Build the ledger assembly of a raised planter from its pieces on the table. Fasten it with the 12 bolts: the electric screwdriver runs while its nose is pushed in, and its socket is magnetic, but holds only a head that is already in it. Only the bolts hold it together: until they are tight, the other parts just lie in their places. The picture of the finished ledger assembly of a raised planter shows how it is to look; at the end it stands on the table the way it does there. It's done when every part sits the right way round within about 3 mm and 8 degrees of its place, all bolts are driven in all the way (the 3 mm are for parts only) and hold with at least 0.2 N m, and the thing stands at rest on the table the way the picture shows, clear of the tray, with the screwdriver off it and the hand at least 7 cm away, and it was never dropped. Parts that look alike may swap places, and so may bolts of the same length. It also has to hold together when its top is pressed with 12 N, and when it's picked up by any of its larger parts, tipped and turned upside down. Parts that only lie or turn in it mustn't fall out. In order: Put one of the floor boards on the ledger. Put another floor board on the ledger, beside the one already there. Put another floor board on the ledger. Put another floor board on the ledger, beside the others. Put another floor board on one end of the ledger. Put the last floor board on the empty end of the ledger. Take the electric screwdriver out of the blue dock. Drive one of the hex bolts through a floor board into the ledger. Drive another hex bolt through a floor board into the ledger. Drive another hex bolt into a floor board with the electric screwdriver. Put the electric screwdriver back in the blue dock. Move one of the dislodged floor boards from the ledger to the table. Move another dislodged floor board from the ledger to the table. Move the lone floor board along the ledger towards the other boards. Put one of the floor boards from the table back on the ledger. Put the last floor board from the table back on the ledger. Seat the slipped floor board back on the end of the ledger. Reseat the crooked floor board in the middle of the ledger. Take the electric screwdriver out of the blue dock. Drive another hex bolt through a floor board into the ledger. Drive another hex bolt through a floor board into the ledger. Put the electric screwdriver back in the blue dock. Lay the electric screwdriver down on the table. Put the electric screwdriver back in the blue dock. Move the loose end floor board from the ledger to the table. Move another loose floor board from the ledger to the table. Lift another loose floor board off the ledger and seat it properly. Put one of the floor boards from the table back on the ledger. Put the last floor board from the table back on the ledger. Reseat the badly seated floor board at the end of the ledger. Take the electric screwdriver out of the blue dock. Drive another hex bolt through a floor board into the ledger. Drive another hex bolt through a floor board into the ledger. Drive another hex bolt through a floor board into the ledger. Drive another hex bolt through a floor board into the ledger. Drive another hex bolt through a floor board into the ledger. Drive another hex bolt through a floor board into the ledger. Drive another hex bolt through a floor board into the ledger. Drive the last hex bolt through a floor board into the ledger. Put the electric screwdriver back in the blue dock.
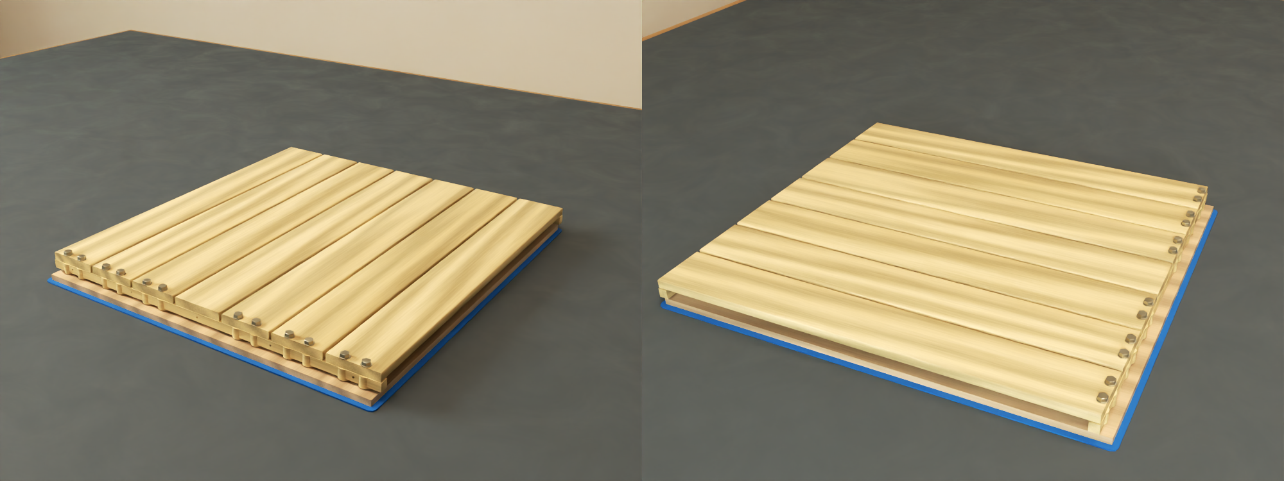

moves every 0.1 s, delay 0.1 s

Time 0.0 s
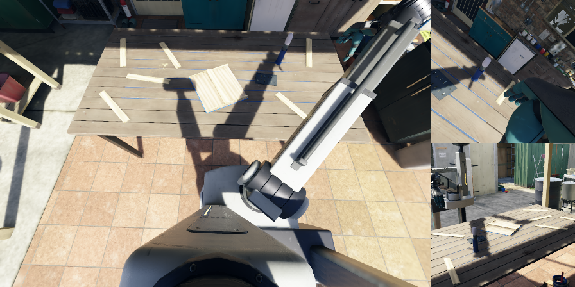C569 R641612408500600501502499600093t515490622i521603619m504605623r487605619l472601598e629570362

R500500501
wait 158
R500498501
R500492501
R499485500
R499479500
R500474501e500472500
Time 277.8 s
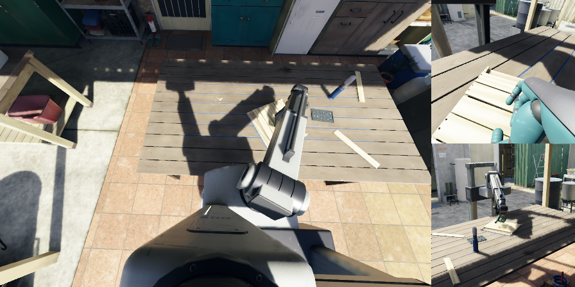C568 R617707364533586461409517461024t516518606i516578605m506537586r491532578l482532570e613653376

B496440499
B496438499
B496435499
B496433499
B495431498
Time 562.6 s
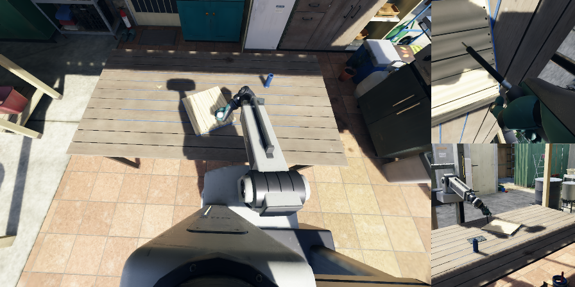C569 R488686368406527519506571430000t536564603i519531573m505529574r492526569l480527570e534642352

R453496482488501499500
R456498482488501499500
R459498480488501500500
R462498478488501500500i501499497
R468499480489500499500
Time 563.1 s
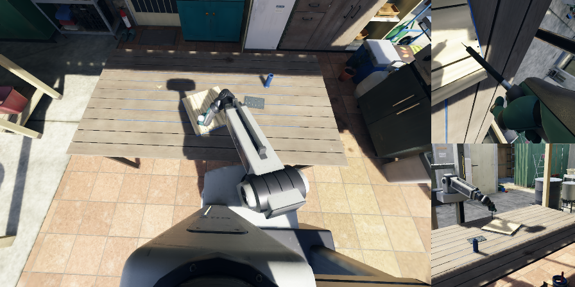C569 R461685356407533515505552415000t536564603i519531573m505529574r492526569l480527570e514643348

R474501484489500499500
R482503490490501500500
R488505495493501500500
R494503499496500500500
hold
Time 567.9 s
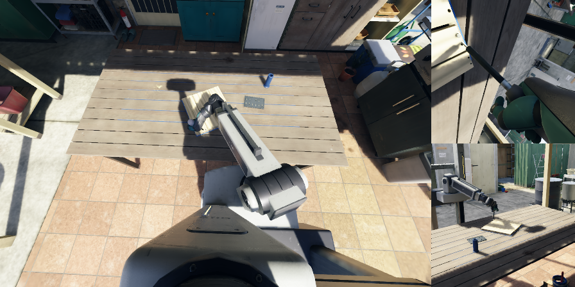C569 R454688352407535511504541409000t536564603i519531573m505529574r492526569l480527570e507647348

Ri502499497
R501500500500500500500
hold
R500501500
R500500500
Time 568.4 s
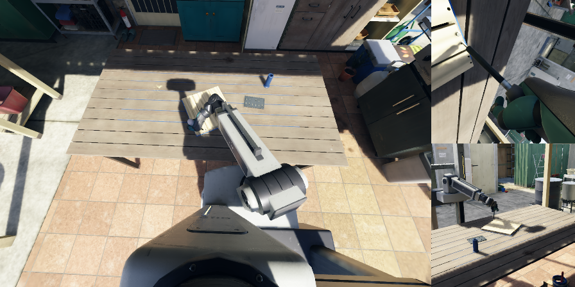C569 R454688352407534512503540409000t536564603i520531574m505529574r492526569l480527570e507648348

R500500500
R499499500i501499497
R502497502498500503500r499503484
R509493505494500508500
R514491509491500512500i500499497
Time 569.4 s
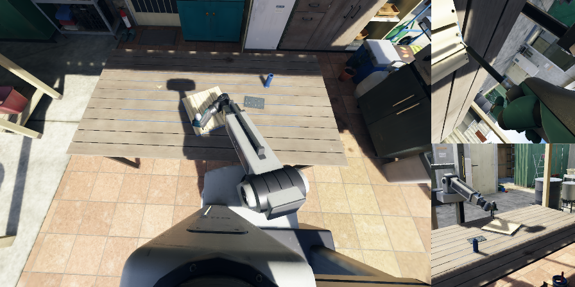C569 R461683357401509508494522403000t536564603i519531574m505529574r492526569l480527570e518658358

R502502501i500500499
hold
hold
hold
hold
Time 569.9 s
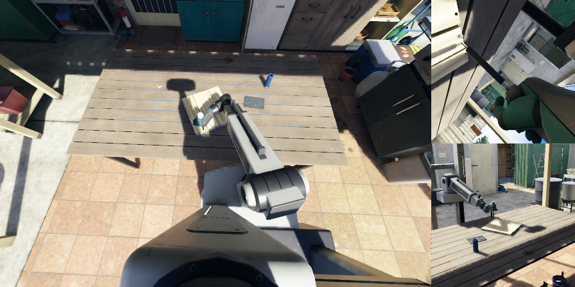C569 R462683357401509508494521402000t535564603i519532574m505529574r491526569l480527570e518658358

Ri501499499
Rl503500479
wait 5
R501500501
R500498500500500500500
R497499498502500497500
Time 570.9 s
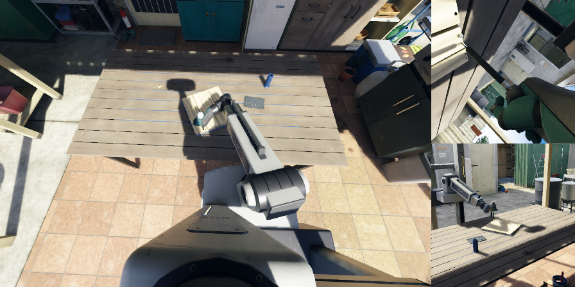C569 R462682357401509508494522402000t535564603i519532574m505529574r491526569l480527570e518658358

R493501496504500494500
R492501494505500493500r500503484
R493501493505500492500
R493501494505500492500
R493501494505500492500l503500480
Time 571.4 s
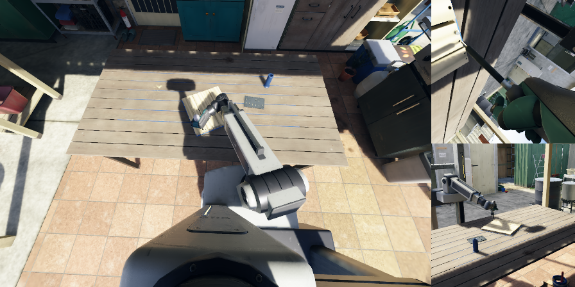C569 R457684353403522509498532405000t535564603i519532574m505529574r492526569l480527570e513652353

R494502494505500492500
R495503494505500492500
R494503495505500492500
R494502496505500492500
hold
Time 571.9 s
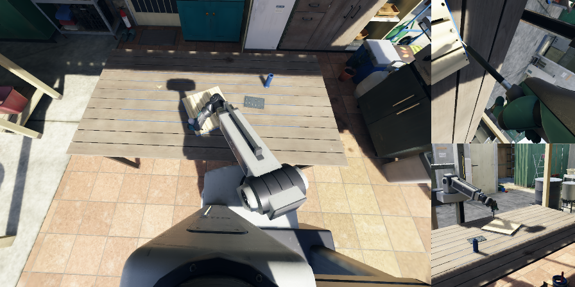C569 R453686351407534512503540409000t535564603i519532574m505529574r492526569l480527570e507646347

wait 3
Rr499502484
hold
R501500501500500499500l502499480
hold
R501499500
hold
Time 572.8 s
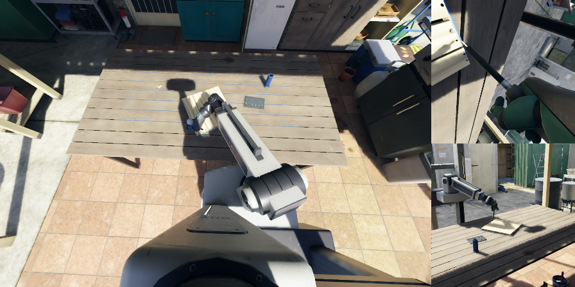C569 R453686351407534512503540409000t535564603i519532574m505529574r492526569l480527570e507646347

R501500501
R502502503
R503503503
R504503503
R504502503
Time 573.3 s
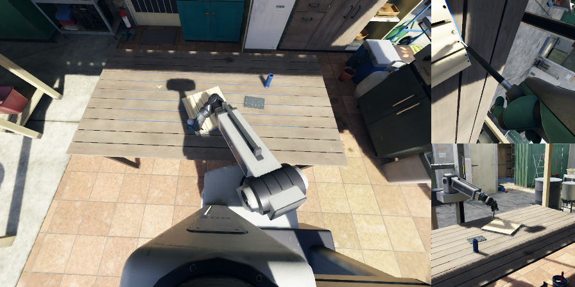C569 R454687351407534512503540409000t535564603i519532574m505529574r492526569l480527570e507647348

R502501502l503500480
R501501500
R501501500
R501501500
hold
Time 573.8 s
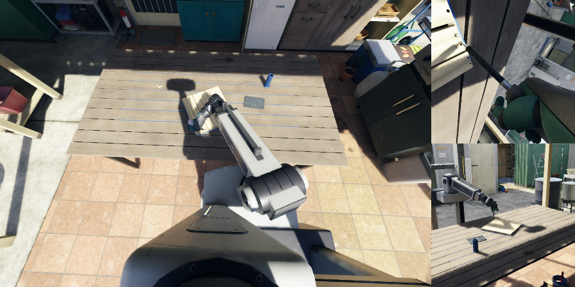C569 R454688351407534512503540409000t535564603i519532574m505529574r492526569l480527570e507648348

R500500500
hold
R501500501
R501499501
hold
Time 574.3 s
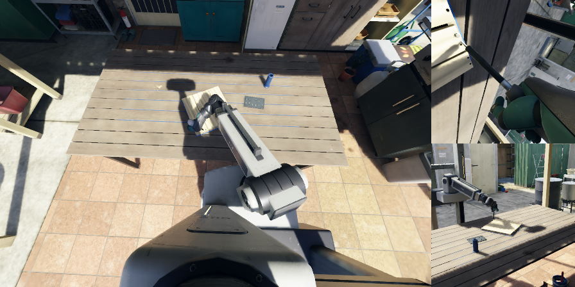C569 R454689351407535512504540409000t535564603i519532574m505529574r492526569l480527570e507648348

Rl502500480
hold
hold
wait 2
R502499501
R502498501
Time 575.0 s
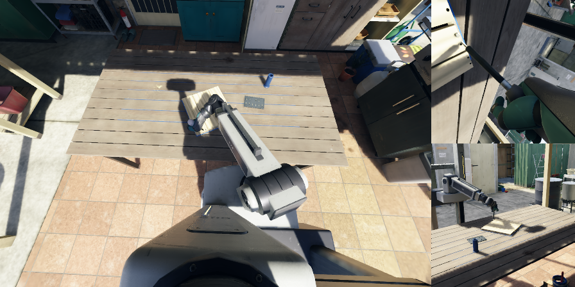C569 R454688351407534512503540409000t535564603i519532574m505529574r492526569l480527570e507648348

hold
hold
hold
hold
hold
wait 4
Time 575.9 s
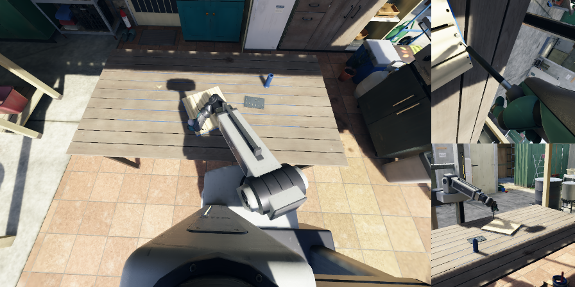C569 R454688351407534512503540409000t535564603i519532574m505529574r492526569l480527570e507648348

R500500502
R499500502499500500500
hold
hold
R500500500
hold
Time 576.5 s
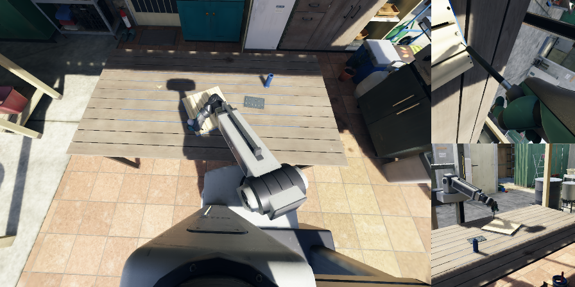C569 R454688352407534511503540408000t535564603i519532574m505529574r492526569l480527570e507648348

R499500500
R500500500
R500500499
R502498501498500502500
R507495505495500507500
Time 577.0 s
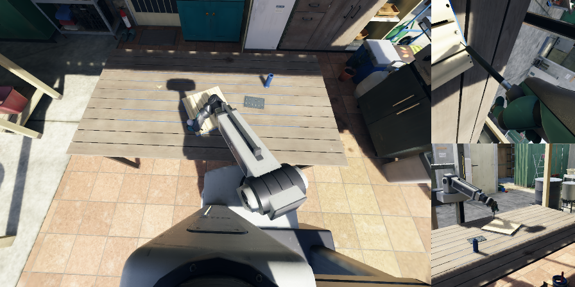C569 R453689351407534511503540408000t535564603i519532574m505529574r492526569l480527570e507649348

R513492509492500512500
R516491512491500513500
R516492512491500513500l503500481
R515494510492500513500
R512496508493500510500
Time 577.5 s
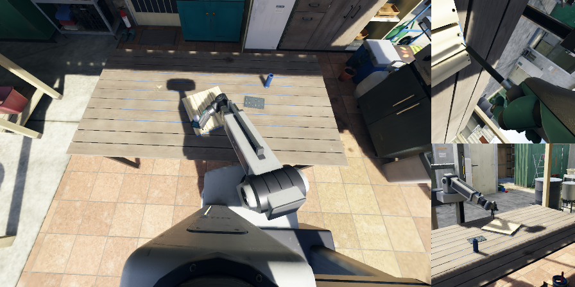C569 R460684356401512508495524403000t535564603i519532574m505529574r492526569l480527570e516657356

R507499504496500505500
hold
R501500500
hold
R501500501
Rr500503484
Rl502500481
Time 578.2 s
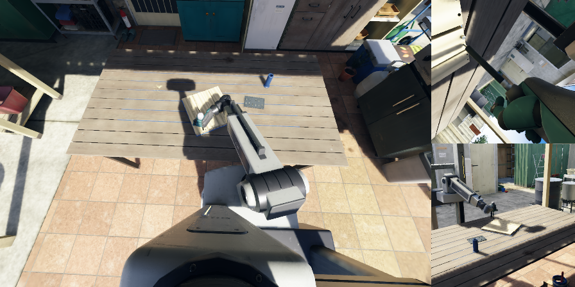C569 R462684357401507507494521402000t535564603i519532574m505529574r492526569l480527570e518660358

hold
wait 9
R502501501
Rr499502484
R501502500
hold
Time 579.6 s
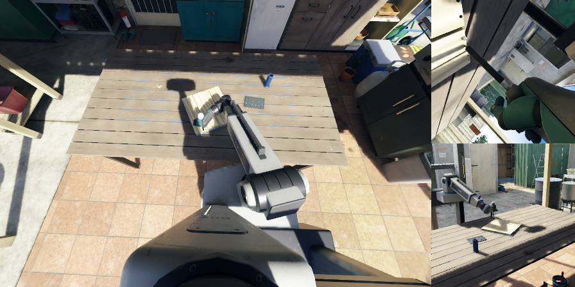C569 R462684357401507507494521402000t535564603i519532574m505529574r492526569l480527570e518660358

R501502500
hold
R501503501
R500503501
R500503501
R501503501500500500500
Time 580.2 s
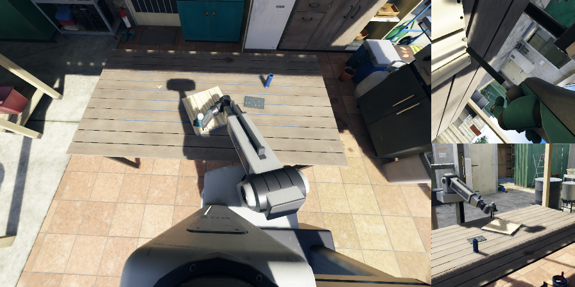C569 R461685357401508507495521402000t535564603i519532574m505529574r491526569l480527570e518661358

R501503501
R501503501
R501503500
hold
hold
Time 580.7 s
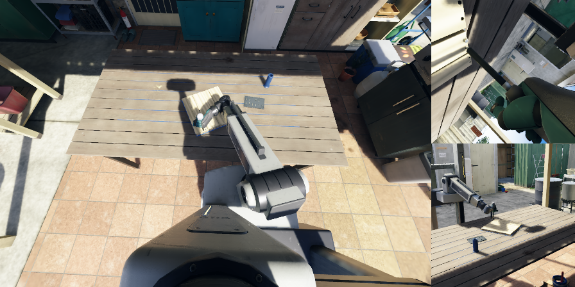C569 R461686357401509507495521402000t535564603i519532574m505529574r491526569l480527570e517661358

hold
R501502501r500503484
hold
R501503501
hold
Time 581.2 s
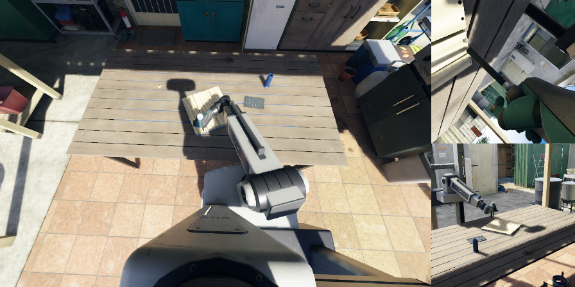C569 R461686357401509507495521402000t535564603i519532574m505529574r491526569l480527570e517661358

R502502501
hold
Rr501503483
hold
hold
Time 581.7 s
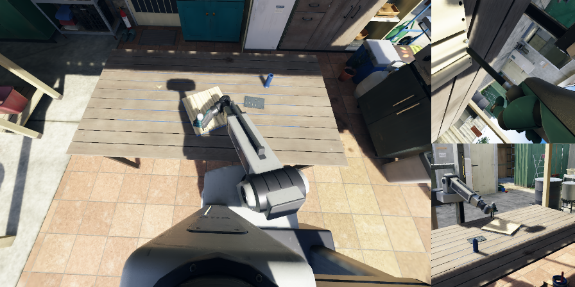C569 R461686357401509507495521402000t535564603i519532574m505529574r492526569l480527570e517661358

R501503501
hold
hold
R501502501r500502484
hold
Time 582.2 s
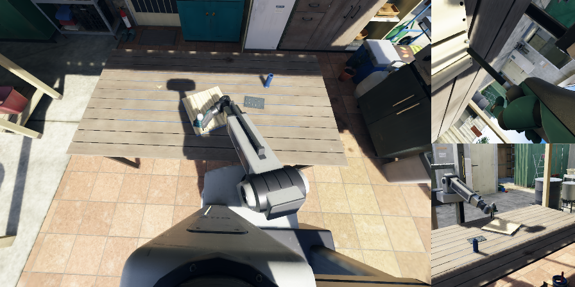C569 R461686357401509507495521402000t535564603i519532574m505529574r492526569l480527570e517661358

R501503501
Rr499502483
R502502501
R502502501
hold
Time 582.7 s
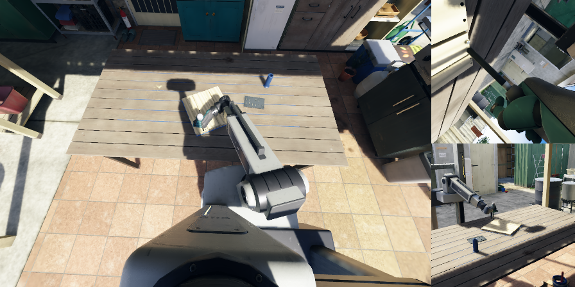C569 R461686357401509507495521402000t535564603i519532574m505529574r491526569l480527570e517661358

hold
R501502500
hold
R501503501r500503484
hold
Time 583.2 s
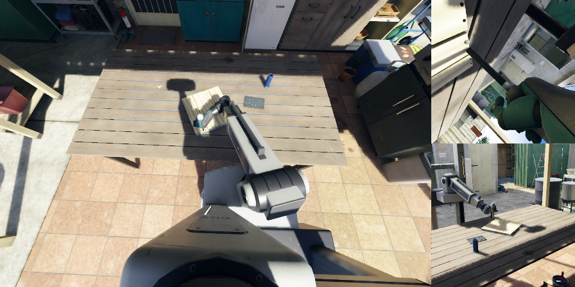C569 R461687357401509507495521402000t535564603i519532574m505529574r491526569l480527570e517662358

hold
hold
Rl503500480
R501502501
Rr501503484
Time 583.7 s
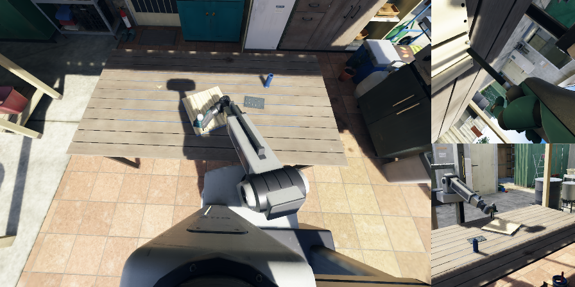C569 R461687357401509507495521402000t535564603i519532574m505529574r491526569l480527570e517662358

R501503502
hold
hold
R501500501500500500500r500502483
hold
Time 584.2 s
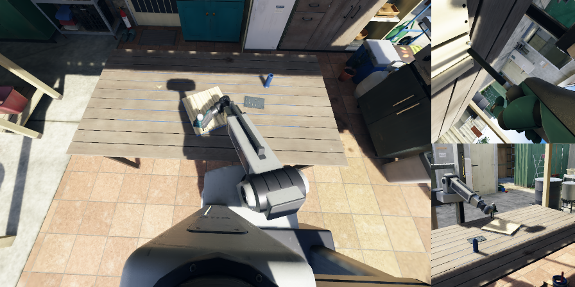C569 R461687357401510507495521402000t535564603i519532574m505529574r492526569l480527570e517661358

hold
hold
hold
hold
R501501501500500502500
R502500501
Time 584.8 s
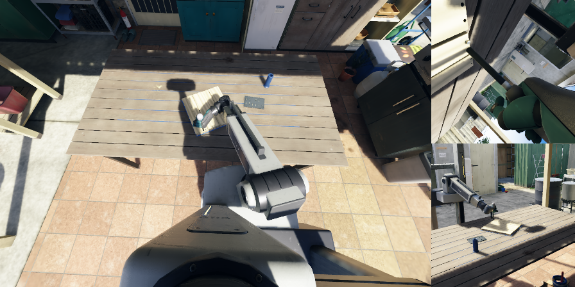C569 R461687357401510507495521402000t535564603i519532574m505529574r492526569l480527570e517661358

R502498501r499502483
R502497501
R503497501
R503495501
R502494501
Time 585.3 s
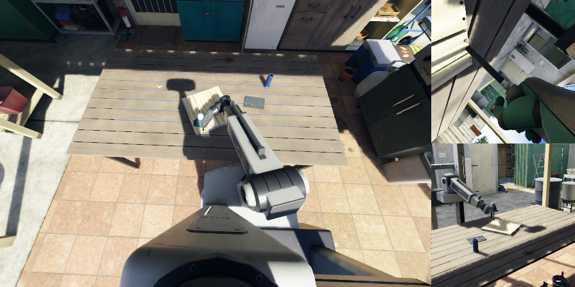C569 R462685357401508507495521402000t535564603i519532574m505529574r492526568l480527570e518661358

R502494500
R502496500500500500500i500500499
hold
R501499501
R501499501500500500500
Rt499501499l502499480
hold
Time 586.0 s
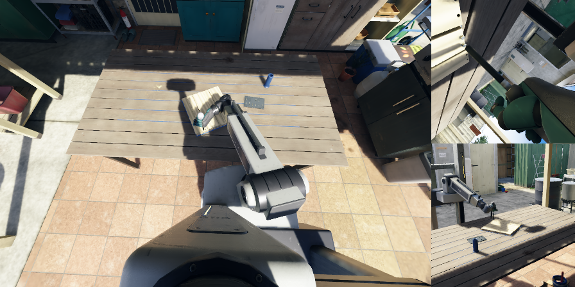C569 R462683357401507507494521402000t535564602i518532574m505529574r492526568l480527570e518659358

hold
R501499500
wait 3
Rr500502483l503499479
hold
R504497502502500499500
R510492504507502498500l503500479
R518489509512503498500
R527491515516504497500
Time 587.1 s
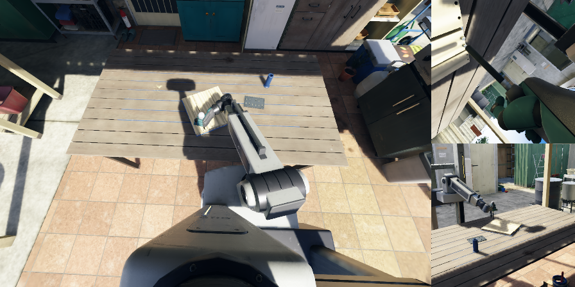C569 R465681358401508510493528404000t535564602i518532574m505529574r492526568l480527570e522654357

R535496521517504497500
R541500524517504497500
R544502525517504496500
R544501525517505496500l502499480
R543502525516505497500
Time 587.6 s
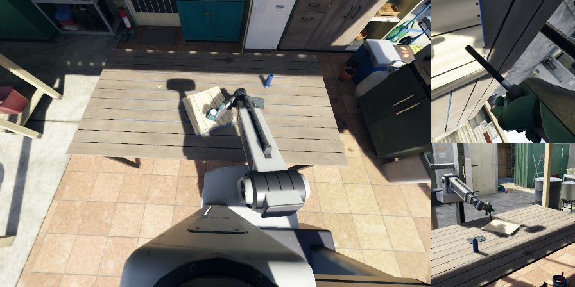C569 R485680370402508519489557419000t535564602i518532574m505529574r492526568l481527570e539648358

R545506524516504497500r499502483
R547509522515504496500
R547510521515504496500
R547512521515504497500
R547513520514504497500
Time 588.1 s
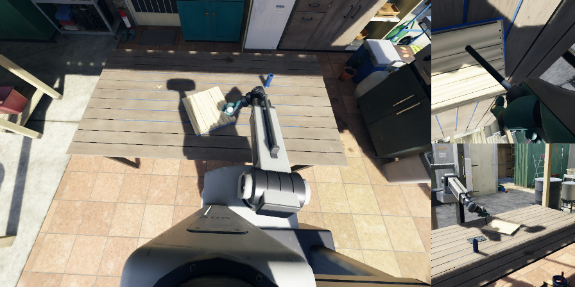C569 R512685383404505529487581442000t535564602i518532574m505529574r492526568l480527570e559649359

R548514519514504497500r499503484l503500480
R548517517514504496500
R547519516515504496500
R544520515515504497500
R540521514514504497500
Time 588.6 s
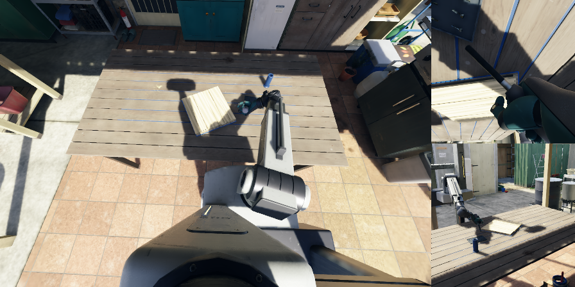C569 R535693391406501535488593465000t535564602i518532574m505529574r492526568l480527570e578657359

R533521512512504497500
R525520508510504497500
R516518505507503498500
R508513503504502498500l502500480
R503507501
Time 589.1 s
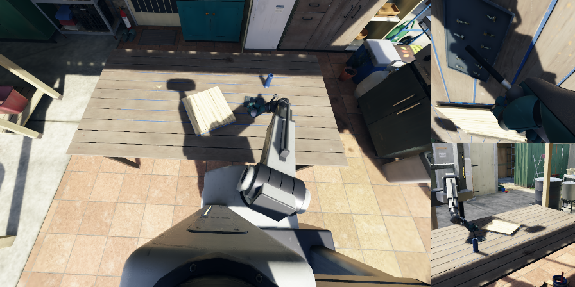C569 R549703396408497540490598484000t535564602i518532574m505529574r492526568l480527570e587666357

hold
R500500500500500499500
hold
hold
hold
hold
Rr500503484
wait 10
Rr499503484
hold
hold
hold
hold
hold
Rl503500481
hold
Rr499503485
hold
hold
hold
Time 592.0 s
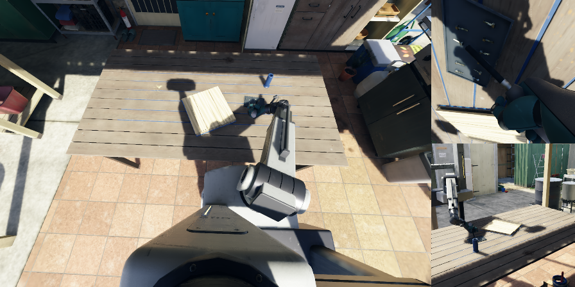C569 R550704396409497540490598485000t535564602i518532574m505529574r491526568l480527570e587666357

hold
Rl502500481
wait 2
R501500501500499500500
R502501502499497499500
R503502502499496499500
R504502502499496499500
R503502502499496499500
R502503501500495498500
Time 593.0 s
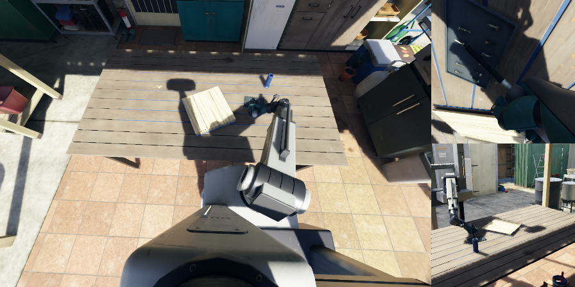C569 R551705396406498534492598484000t535564602i518532574m505529574r491526568l480527570e589667360

R502503501
R501502501
R500501501r500503484
R500501501
R500501501
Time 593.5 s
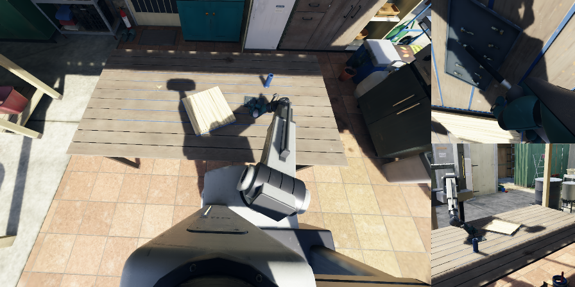C569 R551706397405499531494599484000t535564602i518532574m505529574r492526568l480527570e590668362

R500502501
hold
R500501501500499500500
R500501501
R500502502499500500500
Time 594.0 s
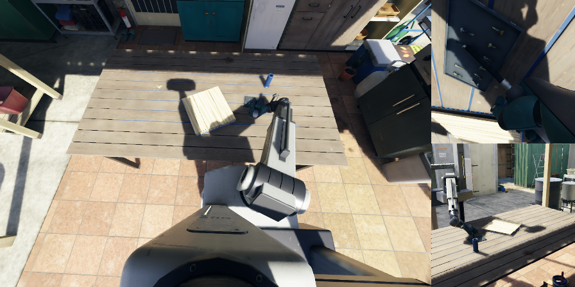C569 R551707397405499531493599484000t535564602i518532574m505529574r492526568l480527570e590669362

hold
R500502501
R499502501
R499502501l503500481
Rt499502499
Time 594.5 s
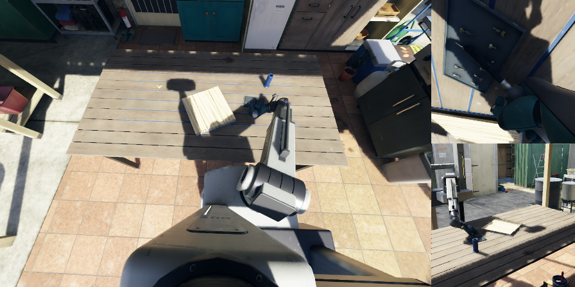C569 R551708397405499531494599484000t535564602i518532574m505529574r492526568l480527570e589670363

R500500501500500500500t498502499r499503484
hold
Rt498502499
Rl502500481
Rt498503499
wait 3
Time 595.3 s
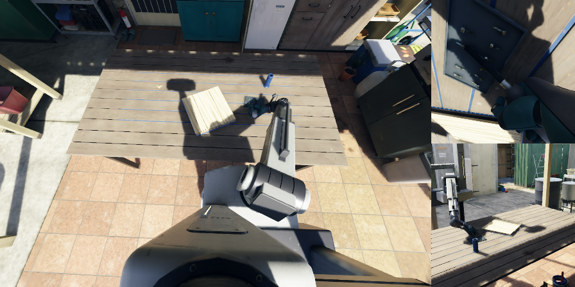C569 R551708397405499531494599485000t534565602i518532574m505529574r492526568l480527570e589669363

hold
hold
Rt499503498r499502485
hold
hold
Rt498503498
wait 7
Rl502499481
hold
Rr500503485
hold
Rl502500481
hold
hold
hold
Rl503500481
R501500499
R501500498
R502500499498498500500
R503500500498496500500
R503500502499496500500r499502485
